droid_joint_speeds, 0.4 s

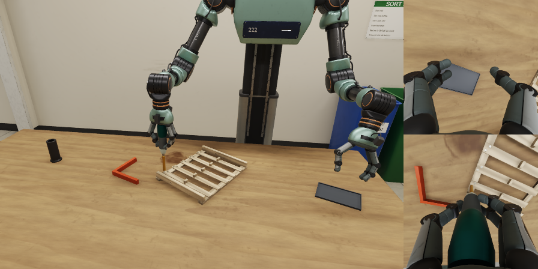R joints 7 26 90 25 -96 -82, 454 -397 146, 1 -2 -100, 13 99 -2, 21, tips 0 -19 145, 12 20 146, -12 17 146. L joints 8 13 88 28 -76 88, 545 259 141, 34 -25 -91, -5 -97 24, 70, tips 0 44 144, 12 -43 145, -12 -43 145. Torso joints 864. Base. Camera 1306 -138 605, -90 -11 -43, -13 99 1

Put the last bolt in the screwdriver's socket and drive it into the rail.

[0.01, -0.01, -0.03, -0.01, 0.02, -0.01, 0.95, 0.000, 0.000, 0.000, 0.000, 0.000, 0.000, 0.000, 0.000, 0.000, 0.00, 0.00, 0.00, 0.00, 0.00, 0.00, 0.44, 0.000, 0.000, 0.000, 0.000, 0.000, 0.000, 0.000, 0.000, 0.000, 0.000, 0.000, 0.000, 0.000]
